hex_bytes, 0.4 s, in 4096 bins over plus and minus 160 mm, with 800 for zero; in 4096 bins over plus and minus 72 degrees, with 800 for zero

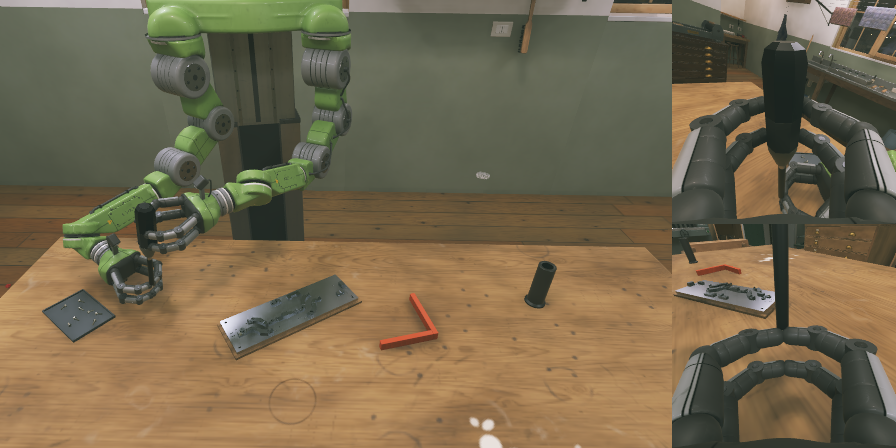R -407 654 712, 82 25 -51, -53 0 -85, 0, tips 18 -7 131, 18 6 131, -18 6 131, -18 -6 131. L -371 478 692, -74 5 -67, -66 -24 71, 27, tips 18 21 146, 18 -22 146, -18 -22 146, -18 21 146. Base. Camera 717, 1 55 84, 100 -1 0

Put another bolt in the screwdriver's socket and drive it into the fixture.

7D58047F2800800800FFB80281A7EC8007D97D98007E67E780081A7E77FD7FC803800800800E6D800800800800800800800800800800800800800800800
